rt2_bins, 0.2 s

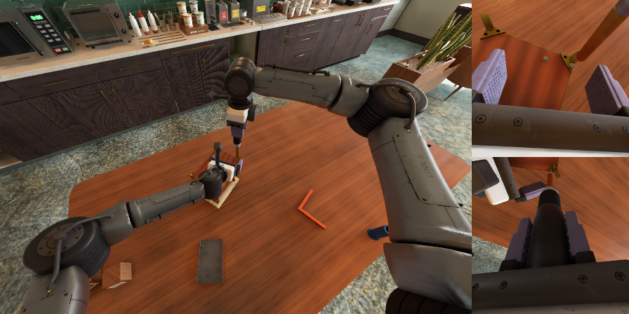R 566 -220 383, 0 1 -100, 73 -69 0, 34. L 574 -177 215, 62 -64 -45, -72 -69 0, 94. Base. Head -27 54. Camera 225 -33 759, 52 -27 -81, -45 -89 0

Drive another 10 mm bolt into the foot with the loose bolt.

0 126 133 150 128 128 128 255 122 133 145 129 132 130 109 128 128 128 128 128
